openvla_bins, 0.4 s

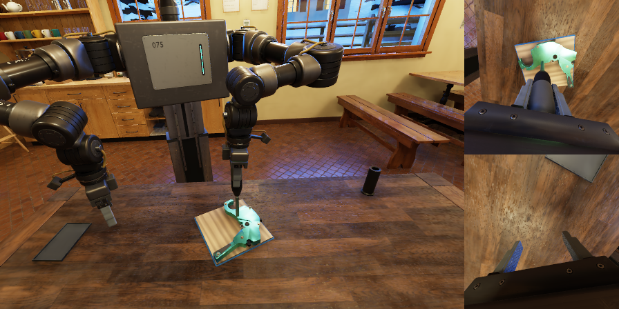R -362 170 610, 5 87 49, -56 -38 74, 80. L 11 77 651, -5 88 48, 7 48 -88, 35. Base. Camera 572, -5 -87 -49

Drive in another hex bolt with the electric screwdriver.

128 128 128 128 128 128 186 127 116 121 128 128 127 1 128 128 128
